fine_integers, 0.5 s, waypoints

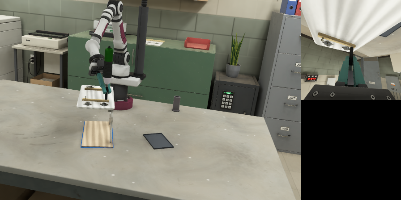R 489 77 243, 59 50 -63, -65 76 0, 11. Camera 1778 473 669, -94 -15 -32, -19 98 9
48941,7670,24337,-7835,21403,3730,1059

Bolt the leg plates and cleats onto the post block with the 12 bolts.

48885,7690,24231,-9746,20845,4645,42
